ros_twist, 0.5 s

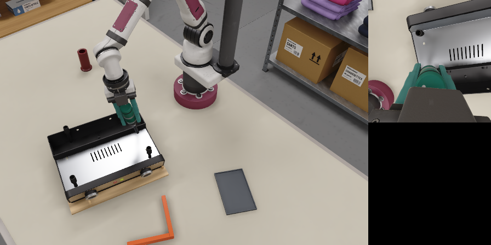R 346 75 172, -8 13 -99, 85 -51 -14, 34. Camera 692 695 970, -44 -48 -76, -75 66 1

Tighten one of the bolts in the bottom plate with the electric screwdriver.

twist: {linear: {x: -0.008, y: -0.009, z: -0.003}, angular: {x: 0.03, y: -0.05, z: 0.00}}
gripper: {position: 0.000}
